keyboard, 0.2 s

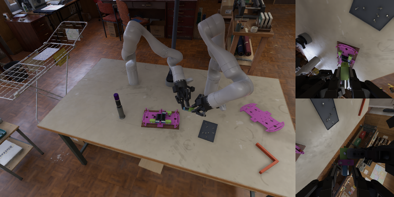R 163 737 690, 12 51 -85, 46 -79 -41, 36. L 215 742 662, -46 79 40, -5 42 -90, 18. Camera 1712, -6 69 72, 100 8 0

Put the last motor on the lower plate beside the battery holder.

R> a2 r8 w13 L> x9
